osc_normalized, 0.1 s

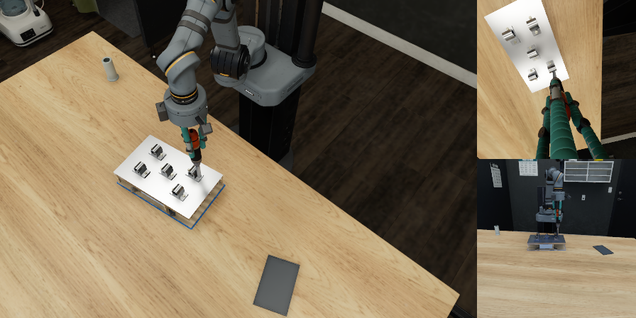R 489 188 237, 0 2 -100, -87 -50 -1, 33. Base. Camera 866 693 1080, -42 -38 -83, -67 74 0

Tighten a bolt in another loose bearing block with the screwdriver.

[0.000, 0.000, 0.000, 0.000, 0.000, 0.000, 1.00, 0.000, 0.000, 0.000]
